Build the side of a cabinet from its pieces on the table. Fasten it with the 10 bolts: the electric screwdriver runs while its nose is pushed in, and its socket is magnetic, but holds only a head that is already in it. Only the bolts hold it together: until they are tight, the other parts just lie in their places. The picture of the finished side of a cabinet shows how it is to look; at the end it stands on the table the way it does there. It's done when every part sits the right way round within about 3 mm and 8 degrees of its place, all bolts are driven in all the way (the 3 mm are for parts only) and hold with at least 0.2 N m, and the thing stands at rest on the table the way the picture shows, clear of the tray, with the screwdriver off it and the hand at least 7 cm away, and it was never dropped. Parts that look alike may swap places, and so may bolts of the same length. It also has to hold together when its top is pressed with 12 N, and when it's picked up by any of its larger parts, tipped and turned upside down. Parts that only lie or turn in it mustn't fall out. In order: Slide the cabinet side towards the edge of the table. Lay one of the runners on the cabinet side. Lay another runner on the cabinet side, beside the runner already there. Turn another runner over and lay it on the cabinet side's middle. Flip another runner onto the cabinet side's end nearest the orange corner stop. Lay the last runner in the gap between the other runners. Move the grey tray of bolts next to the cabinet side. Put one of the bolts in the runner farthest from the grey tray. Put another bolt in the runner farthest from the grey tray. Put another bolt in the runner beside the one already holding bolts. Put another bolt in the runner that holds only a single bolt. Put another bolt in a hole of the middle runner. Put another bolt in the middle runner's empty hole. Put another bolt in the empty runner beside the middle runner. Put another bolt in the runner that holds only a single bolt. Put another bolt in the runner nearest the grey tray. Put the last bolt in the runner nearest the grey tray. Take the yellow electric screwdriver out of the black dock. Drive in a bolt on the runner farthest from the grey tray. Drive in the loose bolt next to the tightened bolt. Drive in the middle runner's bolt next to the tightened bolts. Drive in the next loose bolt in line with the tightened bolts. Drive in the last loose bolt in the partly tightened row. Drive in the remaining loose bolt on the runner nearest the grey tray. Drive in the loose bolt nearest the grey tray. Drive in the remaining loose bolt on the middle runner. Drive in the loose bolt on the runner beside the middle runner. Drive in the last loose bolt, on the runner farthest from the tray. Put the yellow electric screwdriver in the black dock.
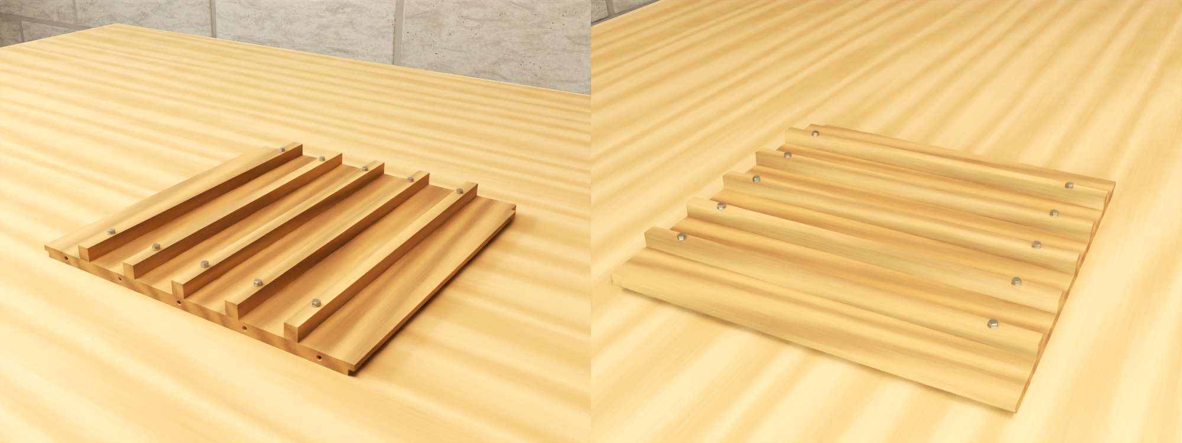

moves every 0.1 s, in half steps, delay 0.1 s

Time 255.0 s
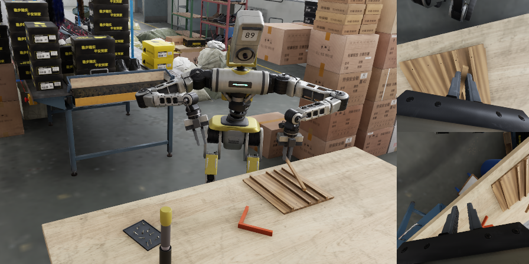C523 R518686647530592475595472513020e440651705 L619701649500600501599500510012e678636684

R506500497 L507502504 B530502579
R504500499 B530502578
R500500500 B529502575
R496500501 L497500497 B528502572
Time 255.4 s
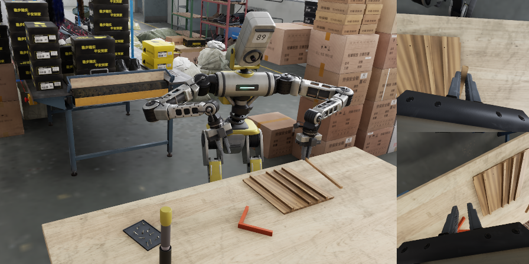C523 R548687623536592484588473540020e460652652 L644701654500600501593500538012e692636707

R491498503500502500500 L494498494500502500500 B526502567
R487498504500504500500 L492498491500504500500 B523502560
R483500502500506500500 L489500486500506500500 B520501553
R479500501500506500500 L488500481500506500500 B517500545
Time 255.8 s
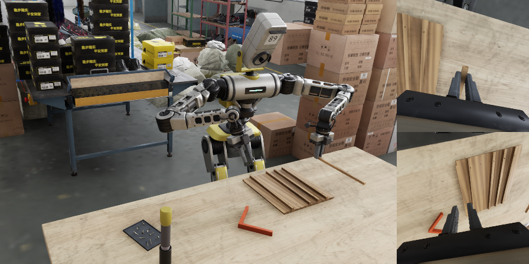C523 R567687613538592489581473552020e474651631 L657701658499600501586500551012e696636717

R476500501500506500500 L485500478500506500500 B514500536
R473500501500508500500 L484498477499508499500 B510500526
R472500499500508500500 L485498476499508499500 B506500516
R469500499500508500500 L485498473500508500500e496496467 B502500507
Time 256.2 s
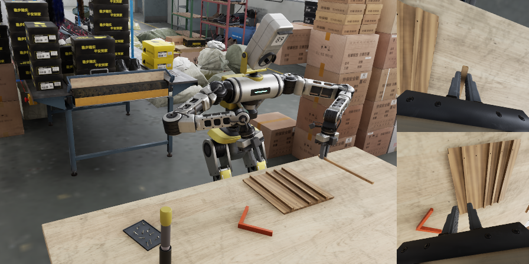C523 R574687608538592491578473556020e482648618 L662701657500600501584500555012e697637720

R470500501500508500500e468478519 L484500474500508500500
R476498501500506500500 L486500480500508500500
R486498500500504500500 L493500487
R492502500 L496502493
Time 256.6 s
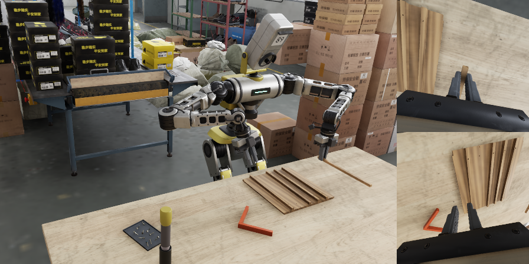C523 R569686608537592489581473552020e477644621 L660701653499600501586500551012e696636714

R497500500
hold
hold
hold
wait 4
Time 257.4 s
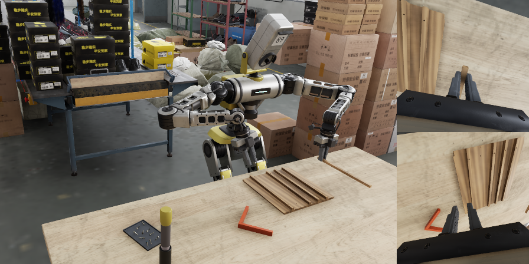C523 R569686608537592489581473552020e476643621 L659701652499600501586500551012e696636713

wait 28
L494498497497500503500
L483494491494500508500
L466488482490500518500
L445482472484500529500
R506498500500500500505 L429478463477502539500
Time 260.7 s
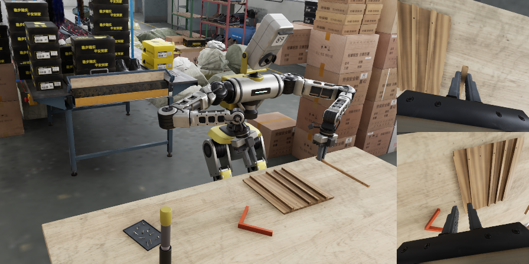C523 R569686608537592489581473552020e476643621 L655700650492600496586508550012e696637714

R517494500503500500500 L420474457474502545500
R538490499508498500500 L415478454472500549500
R561486497514498500500 L413484450471500550500e496532501
R578486497517498500507 L413492450472500549500
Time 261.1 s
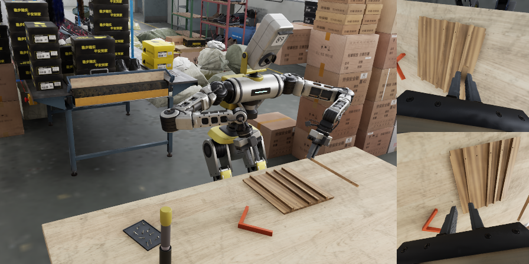C523 R574685608537593494581471551025e486649615 L636695640457587477575549544012e696643715

R589490498517498500500 L409498451472500549500
R595494495520498500503 L410504453472500549500
R596498494520498500500 L417508457472502546500
R592502495518496499500 L431510463478500538500
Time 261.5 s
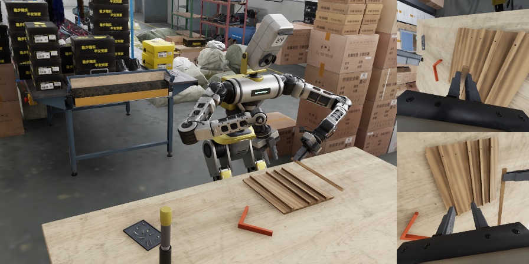C523 R592683607537593506580465548035e503655607 L619694631432564463555577532012e693653713

R585506496516496499500 L451508472484498527500
R567508494513498499500 L472506482490500515500e482530493
R544508494508500500500 L489504491496500507500
R523506495 L494502497
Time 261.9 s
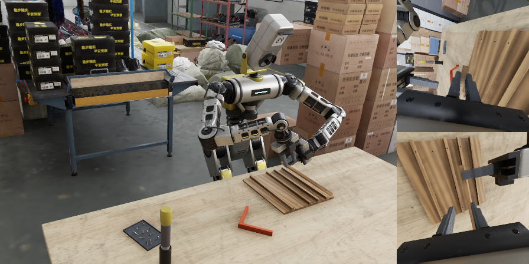C523 R610684606536591519579459545035e522657604 L608696624421543456537590521012e687665710

hold
R500500500
hold
R500500500501500499500
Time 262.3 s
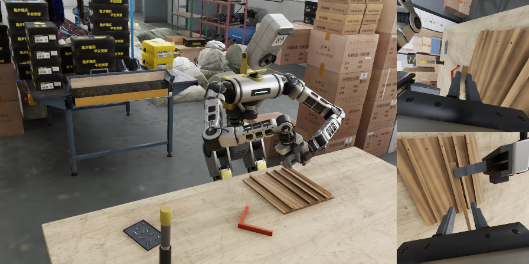C523 R613685606536591520579459545035e525657604 L607696624421542456536591521012e687665710

hold
hold
hold
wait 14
R501504501500500500503
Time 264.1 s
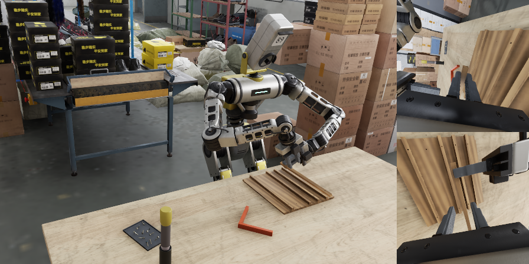C523 R613685606537591521579458544035e525657604 L607696624421542456536591521012e687665710

R504512502
R508522503500500500492
R513534505
R514540506500500500497
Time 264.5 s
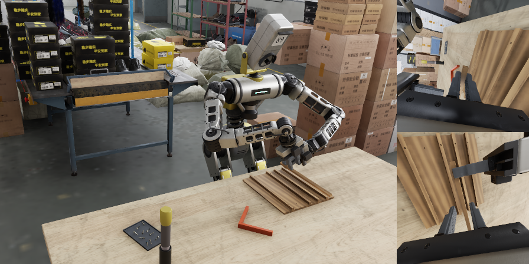C523 R614689606537591521579458544030e526660605 L607696624421542456536591521012e687665710

R514540509
R510532507
R507520504
R504510502
